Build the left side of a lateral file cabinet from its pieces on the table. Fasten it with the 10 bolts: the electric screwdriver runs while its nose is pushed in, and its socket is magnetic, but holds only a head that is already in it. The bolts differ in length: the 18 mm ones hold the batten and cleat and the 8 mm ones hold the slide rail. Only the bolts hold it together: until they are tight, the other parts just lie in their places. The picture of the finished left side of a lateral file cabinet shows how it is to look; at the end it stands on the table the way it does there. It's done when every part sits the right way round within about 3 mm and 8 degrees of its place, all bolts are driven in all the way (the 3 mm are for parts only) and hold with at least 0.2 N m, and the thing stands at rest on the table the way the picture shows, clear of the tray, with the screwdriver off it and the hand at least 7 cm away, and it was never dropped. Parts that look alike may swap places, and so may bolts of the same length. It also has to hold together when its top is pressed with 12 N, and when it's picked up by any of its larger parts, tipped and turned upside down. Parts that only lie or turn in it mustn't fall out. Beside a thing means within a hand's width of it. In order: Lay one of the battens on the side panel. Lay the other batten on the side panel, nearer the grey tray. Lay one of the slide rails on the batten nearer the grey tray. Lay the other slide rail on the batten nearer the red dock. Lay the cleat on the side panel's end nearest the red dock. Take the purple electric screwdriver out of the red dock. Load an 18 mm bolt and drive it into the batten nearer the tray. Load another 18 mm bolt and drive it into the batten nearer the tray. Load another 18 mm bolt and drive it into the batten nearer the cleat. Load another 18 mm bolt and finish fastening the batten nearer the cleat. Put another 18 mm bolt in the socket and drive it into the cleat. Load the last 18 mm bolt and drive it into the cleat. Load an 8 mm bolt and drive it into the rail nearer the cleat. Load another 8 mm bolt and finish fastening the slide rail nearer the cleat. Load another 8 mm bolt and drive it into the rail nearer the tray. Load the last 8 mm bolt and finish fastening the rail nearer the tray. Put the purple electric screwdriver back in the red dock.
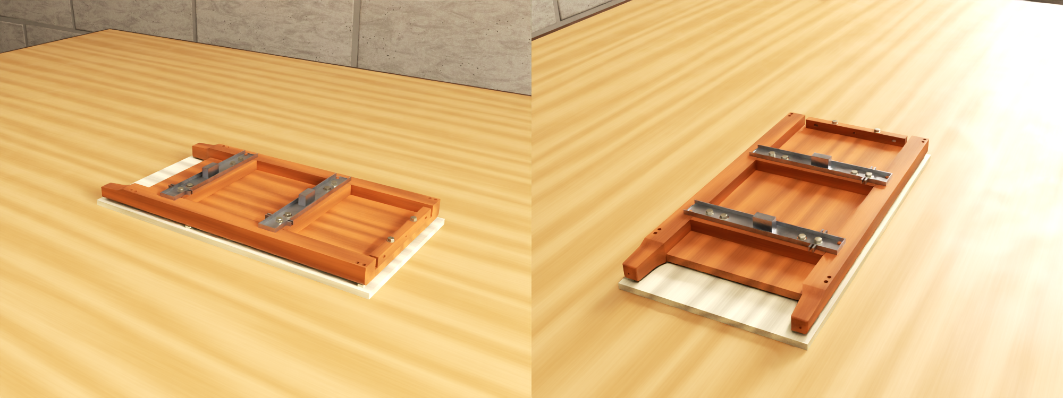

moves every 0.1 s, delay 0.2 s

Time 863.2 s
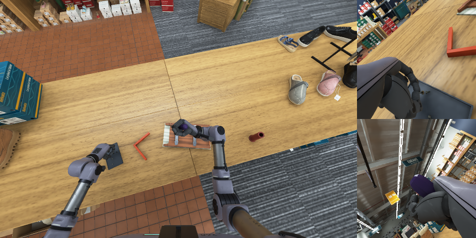C569 R492646286417481447461452579000t535564603i521539566m505538566r489534562l474531559e549653214 L398713275510599498488499401000t516459608i521449609m505456567r488459560l473462555e397634177 E500569

Ri499506493m502509491r502508492l500509488 L543487520497491478500
Ri499506493m502509491r502508492l500509488 L542489519498490479500
Ri499506493m502509491r502508492l500509488 L544491518498490479500i500503498
Ri499506493m502509491r502508492l500509488 L545491517499491478500
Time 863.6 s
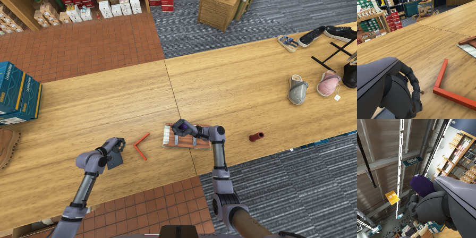C569 R492646286417481447461452579000t535564603i521539566m505538566r489534562l474531559e549653214 L418707283542591496502495400000t516459608i521449609m505456567r488459560l473462555e403639182 E500569

Ri499506493m502509491r502508492l500509488 L545492516500491478500
Ri499506493m502509491r502508492l500509488 L544493516501490479500
Ri499506493m502509491r502508492l500509488 L545495516502490479500
Ri499506493m502509491r502508492l500509488 L547496516503490479500
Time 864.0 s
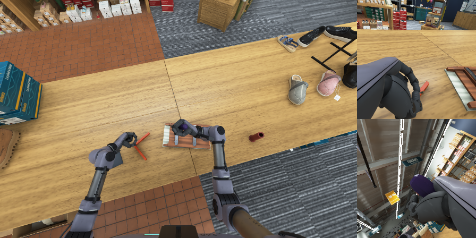C569 R492646286417481447461452579000t535564603i521539566m505538566r489534562l474531559e549653214 L438702291569573503514490401000t516459608i521449609m505456567r488459560l473462555e414646186 E500569

Ri499506493m502509491r502508492l500509488 L548495516503491479500
Ri499506493m502509491r502508492l500509488 L548494515504491480500
Ri499506493m502509491r502508492l500509488 L547495515505491480500
Ri499506493m502509491r502508492l500509488 L547496515505491481500
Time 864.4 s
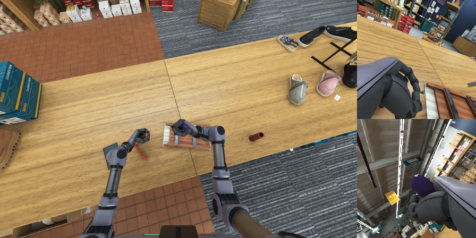C569 R492646286417481447461452579000t535564603i521539566m505538566r489534562l474531559e549653214 L460699298587547516525488404000t516459608i521449609m505456567r488459560l473462555e431651189 E500569

Ri499506493m502509491r502508492l500509488 L547497515505491482500
Ri499506493m502509491r502508492l500509488 L542498512504493486500
Ri499506493m502509491r502508492l500509488 L531499508502496493500
Ri499506493m502509491r502508492l500509488 L519500505501499498500
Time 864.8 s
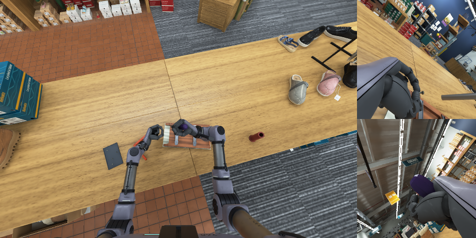C569 R492646286417481447461452579000t535564603i521539566m505538566r489534562l474531559e549653214 L481696306593519531534486407000t516459608i521449609m505456567r488459560l473462555e447653192 E500569

Ri499506493m502509491r502508492l500509488 L510501502
Ri499506492m502509491r502508492l500509488
Ri499506492m502509491r502508492l500509487 L501500500
Ri499506493m502509491r502508492l500509487
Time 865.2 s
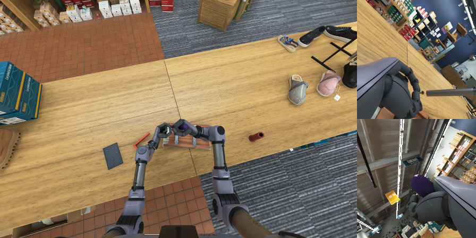C569 R492646286417481447461452579000t535564603i521539566m505538566r489534562l474531559e549653214 L491696308593512534536486408000t516459608i521449609m505456567r488459560l473462555e455653195 E500569

Ri499506493m502509491r502508492l500509488
Ri499507493m502509492r502508492l500509488
Ri499507493m502509492r502508492l500509488
Ri499507493m502509492r502508492l500509488
Ri499506493m502509491r502508492l500509488
Ri499506493m502509491r502508492l500509488 B497492500
Ri499506493m502509491r502508492l500509488 B493478499
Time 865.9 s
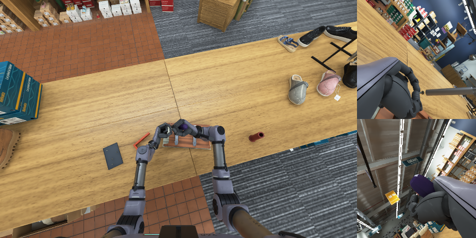C569 R492646286417481447461452579000t535564603i521539566m505538566r489534562l474531559e549653214 L491696308593513534536486408000t516459608i521449609m505456567r488459560l473462555e455653195 E500569

Ri499506493m502509491r502508492l500509488 B488464498
Ri499506493m502509492r502508492l500509488 B486456498
Ri499507493m502509492r502508492l500509488 B486457498
Ri499507493m502509492r502508492l500509488 B489467499
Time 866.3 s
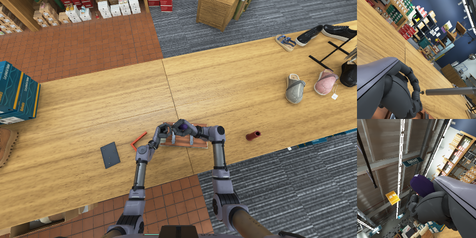C569 R492644287417481447461452579000t535564603i521539566m505538566r489534562l474531559e548650215 L490693310593513534535486407000t516459608i521449609m505456567r488459560l473462555e455650196 E500569

Ri499506493m502509491r502508492l500509488 B494484500
Ri499506493m502509491r502508492l500509488
Ri499506493m502509491r502508492l500509488
Ri499506493m502509492r502508492l500509488
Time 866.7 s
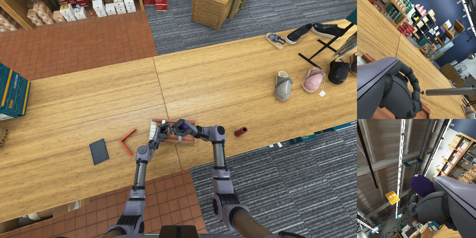C569 R492643288417482447460452579000t535564603i521539566m505538566r489534562l474531559e548649217 L491692310593512534536486408000t516459608i521449609m505456567r488459560l473462555e454649197 E500569

Ri499506493m502509492r502508492l500509488
Ri499506493m502509492r502508492l500509488
Ri499506493m502509491r502508492l500509488
Ri499506493m502509491r502508492l500509488
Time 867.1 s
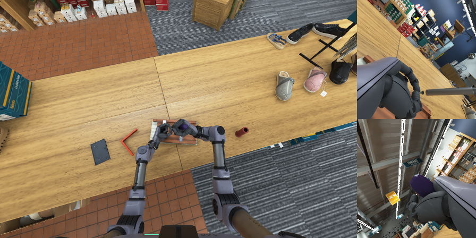C569 R489644288417481447460452578000t535564603i521539566m505538566r489534562l474531559e546651217 L488694310593513535536486408000t516459608i521449609m505456567r488459560l473462555e452651197 E500569

Ri499506493m502509491r502508492l500509488 L500500500
Ri499507493m502509491r502508492l500509488
Ri499507493m502509492r502508492l500509488
Ri499506493m502509492r502508492l500509488
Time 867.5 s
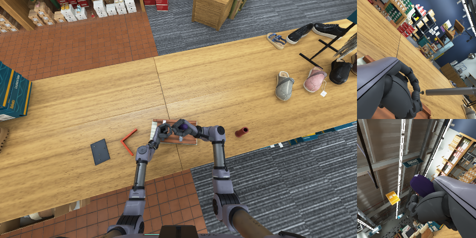C569 R489644288417481447460452578000t535564603i521539566m505538566r489534562l474531559e546651217 L488694310593513535536486408000t516459608i521449609m505456567r488459560l473462555e452651197 E500569

Ri499506493m502509492r502508492l500509488
Ri499506493m502509491r502508492l500509488
Ri499506493m502509491r502508492l500509488
Ri499506493m502509491r502508492l500509488
Ri499506493m502509491r502508492l500509488 Li500504498
Ri499507493m502509492r502508492l500509488
Ri499507493m502509492r502508492l500509488
Ri499506493m502509492r502508492l500509488
Ri499506493m502509491r502508491l500509488 Lt501496499
Ri499506493m502509491r502508491l500509488
Ri499506493m502509491r502508492l500509488
Ri499507493m502509492r502508492l500510488
Ri499507493m502509492r502508492l500510488 Li500505497
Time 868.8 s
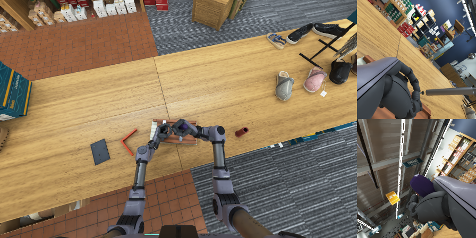C569 R489644288417481447460452578000t535564603i521539566m505538566r489534562l474531559e546651217 L488694310593513535536486408000t516459608i521449610m505456567r488459560l473462555e452651197 E500569

Ri499506493m502509492r502508492l500510488
Ri499506493m502509491r502508492l500510488
Ri499506493m502509491r502508492l500510488
Ri499507493m502509491r502508492l500510488
Ri499507493m502509491r502508492l500510488
Ri499506493m502509492r502508492l500510488
Ri499506493m502509492r502508492l500510488
Ri499506493m502509492r502508492l500510488
Ri499507493m502509491r502508492l500510488
Ri499507493m502509491r502508492l500510488
Ri499506493m502509491r502508492l500510488
Ri499506493m502509492r502508492l500510488
Ri499506493m502509492r502508492l500510488
Ri499507493m502509492r502508492l500510488
Ri499507493m502509491r502508492l500510488
Ri499506493m502509491r502508492l500510488
Ri499506493m502509491r502508492l500510488
Ri499506493m502509491r502508492l500510488
Ri499507493m502509492r502508492l500510489
Ri499507493m502509492r502508492l500510489
Ri499506493m502509492r502508492l500510488
Ri499506493m502509491r502508492l500509488
